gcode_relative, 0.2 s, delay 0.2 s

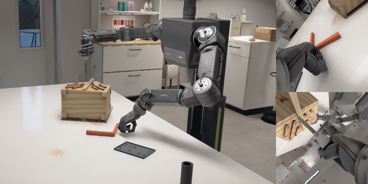R 527 -283 324, 86 48 -17, -50 83 -22, 0, tips 14 41 101, 18 46 104, 4 30 98, -11 39 103, -23 39 90. L 434 97 2, 0 1 -100, -95 30 0, 3, tips 15 -28 91, 15 -51 92, 5 -37 63, -9 -34 56, -18 -33 50. Base. Camera 1152 1484 622, -47 -84 -26, -88 48 4

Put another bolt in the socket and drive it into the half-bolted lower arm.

T2 G91 G1 X-0.1 Y-0.1 Z-1.5
